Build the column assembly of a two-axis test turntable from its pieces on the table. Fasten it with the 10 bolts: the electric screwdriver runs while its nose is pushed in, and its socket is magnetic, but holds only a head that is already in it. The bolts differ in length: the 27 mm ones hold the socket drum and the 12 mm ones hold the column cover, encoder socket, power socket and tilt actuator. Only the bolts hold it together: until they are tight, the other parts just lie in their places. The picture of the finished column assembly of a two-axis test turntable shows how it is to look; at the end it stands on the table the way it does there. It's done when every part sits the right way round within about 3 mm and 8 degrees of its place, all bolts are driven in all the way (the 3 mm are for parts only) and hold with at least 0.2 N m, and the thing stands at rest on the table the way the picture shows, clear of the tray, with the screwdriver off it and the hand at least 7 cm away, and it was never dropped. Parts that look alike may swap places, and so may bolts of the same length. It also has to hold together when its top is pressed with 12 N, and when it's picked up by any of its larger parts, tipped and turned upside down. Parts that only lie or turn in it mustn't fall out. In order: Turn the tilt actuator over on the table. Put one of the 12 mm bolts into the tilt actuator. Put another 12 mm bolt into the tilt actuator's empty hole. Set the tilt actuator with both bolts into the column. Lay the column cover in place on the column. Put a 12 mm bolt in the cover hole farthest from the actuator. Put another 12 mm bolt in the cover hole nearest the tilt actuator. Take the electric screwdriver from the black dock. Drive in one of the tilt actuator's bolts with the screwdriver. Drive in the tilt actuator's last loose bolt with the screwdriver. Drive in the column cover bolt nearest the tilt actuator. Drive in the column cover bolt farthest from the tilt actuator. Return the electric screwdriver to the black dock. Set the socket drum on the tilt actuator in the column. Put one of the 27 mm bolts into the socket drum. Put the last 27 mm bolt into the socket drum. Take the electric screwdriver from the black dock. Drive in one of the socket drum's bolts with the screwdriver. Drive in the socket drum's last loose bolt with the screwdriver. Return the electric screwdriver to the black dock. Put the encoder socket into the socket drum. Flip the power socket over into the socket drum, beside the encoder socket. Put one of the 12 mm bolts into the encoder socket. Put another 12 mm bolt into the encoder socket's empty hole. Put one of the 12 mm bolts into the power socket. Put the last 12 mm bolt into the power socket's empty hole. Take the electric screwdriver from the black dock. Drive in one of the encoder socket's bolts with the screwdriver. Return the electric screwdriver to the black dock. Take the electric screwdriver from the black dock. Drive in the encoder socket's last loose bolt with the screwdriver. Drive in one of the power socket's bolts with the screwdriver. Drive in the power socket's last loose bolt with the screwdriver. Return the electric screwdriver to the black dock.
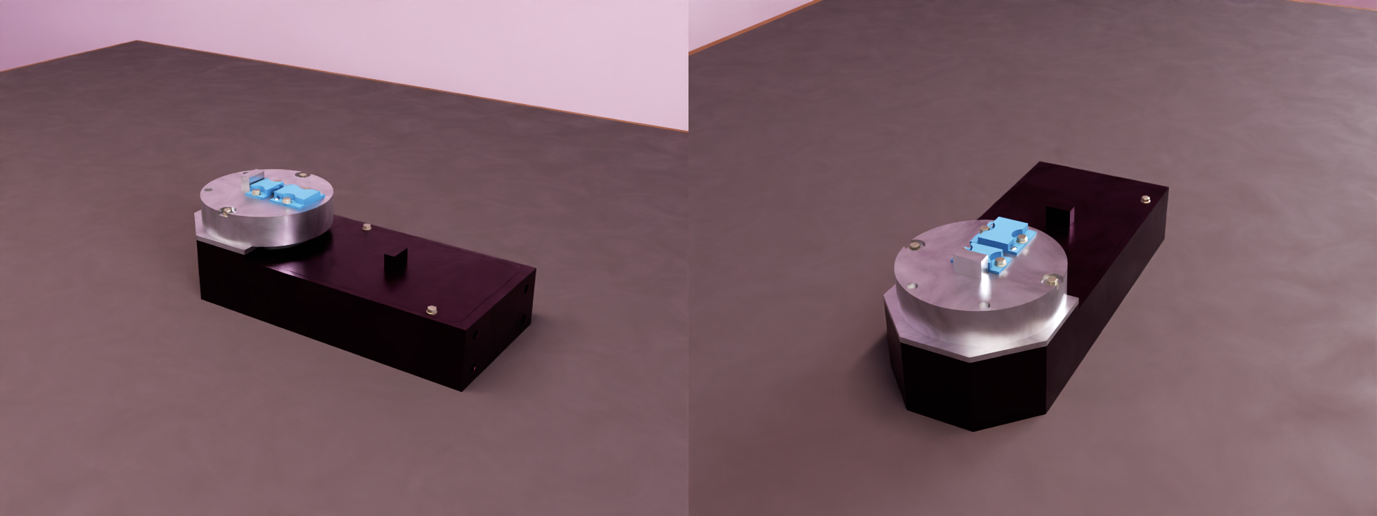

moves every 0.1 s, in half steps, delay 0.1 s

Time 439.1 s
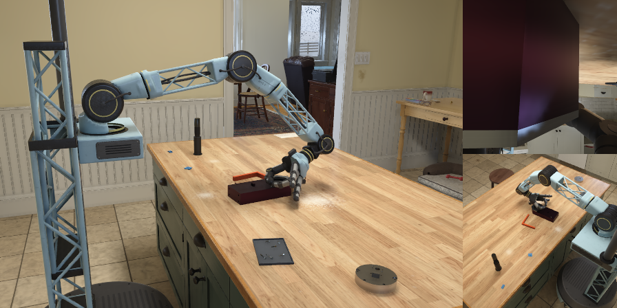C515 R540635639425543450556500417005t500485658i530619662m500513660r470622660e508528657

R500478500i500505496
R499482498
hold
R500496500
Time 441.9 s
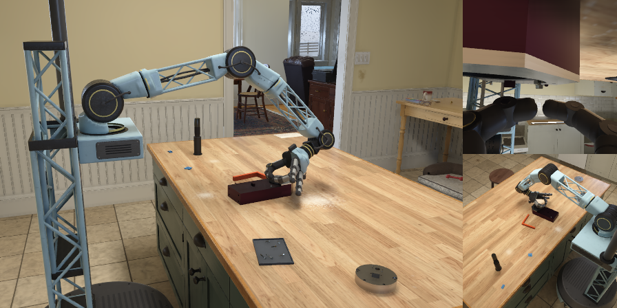C515 R540631639425543450556500417005t500485658i530625657m500513660r470622659e507524657

hold
hold
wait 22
R500492500
R500478500
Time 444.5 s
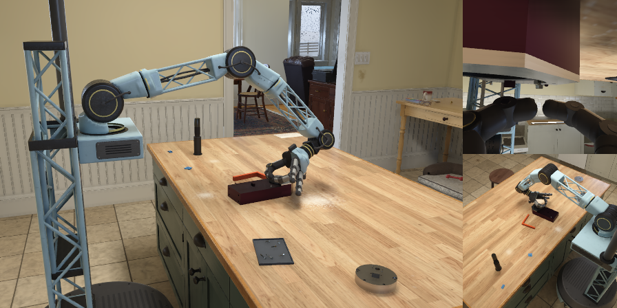C515 R540631639425543450556500417005t500485658i530625657m500513660r470622659e507524657

R500458500
R500440500e489458493
R500440500
R499452498
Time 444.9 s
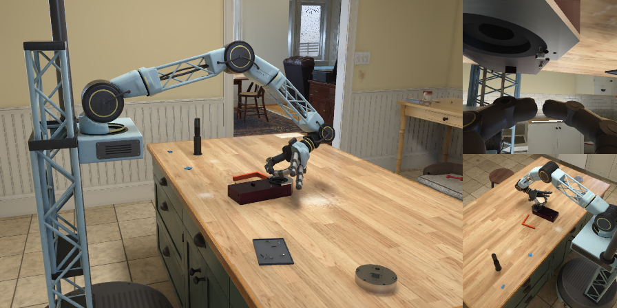C515 R540623639425543450556500417005t500485658i530625657m500513660r470622659e505518656

R500470500
hold
R500498500
hold
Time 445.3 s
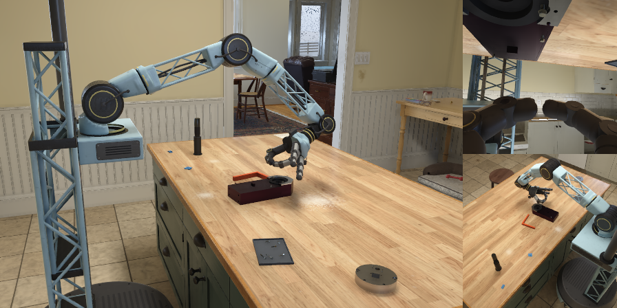C515 R540616639425543450556500417005t500485658i530625657m500513660r470622659e503513656

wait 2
Rt500499501m500501500
Rt500489510i500494505m500510508
Rt500467520i500483512m500535519
Rt500442521i500473518m500557520
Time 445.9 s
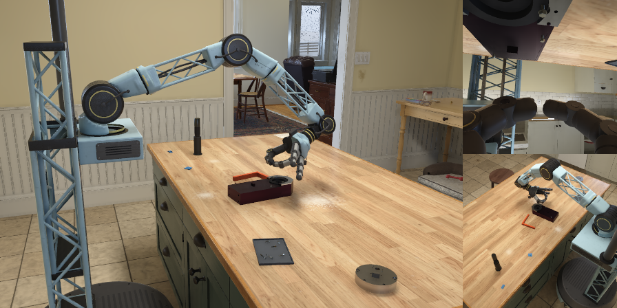C515 R540616639425543450556500417009t500483660i530624658m500515662r470622659e503513656

Rt500434510i500472516m500565509
Rt500452501
hold
Rt500487496i500496502m500509498
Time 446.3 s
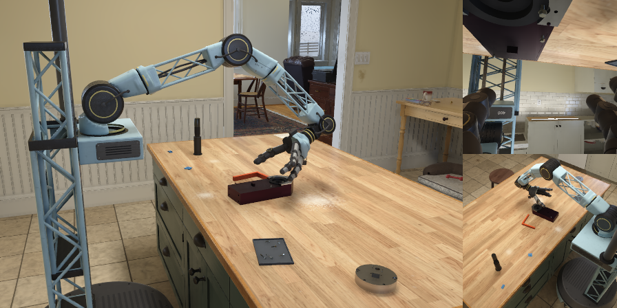C515 R540616639425543450556500417139t500420680i530595676m500582680r470622659e503513656

hold
hold
hold
hold
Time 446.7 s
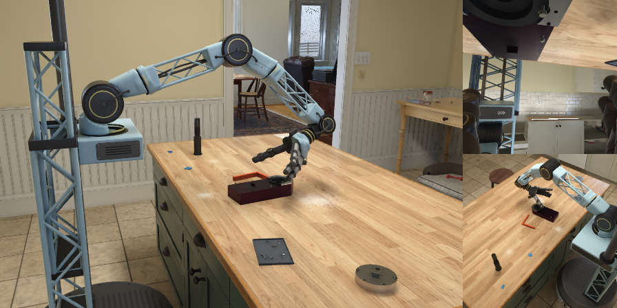C515 R540616639425543450556500417152t500408676i530591678m500591678r470622659e503513656

hold
R499496503500498500500t500504500i500496500m500496500r500503498
R495490508t500508500i500493500m500493500
R488484519502492496500t500510500i500490500m500490500
R482480535506486494500t500510499i500490499m500490499
